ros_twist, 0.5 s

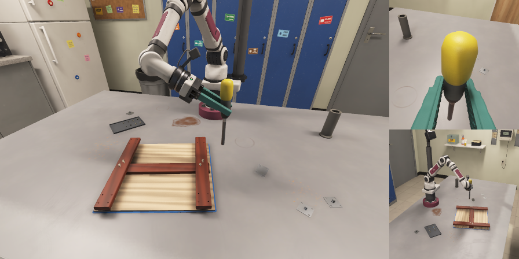R 393 107 214, -9 86 -50, 99 11 0, 30. Camera 867 158 434, -81 -26 -52, -29 96 -2

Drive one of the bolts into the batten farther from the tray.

twist: {linear: {x: 0.060, y: -0.087, z: -0.045}, angular: {x: 0.01, y: 0.00, z: -0.17}}
gripper: {position: 0.000}
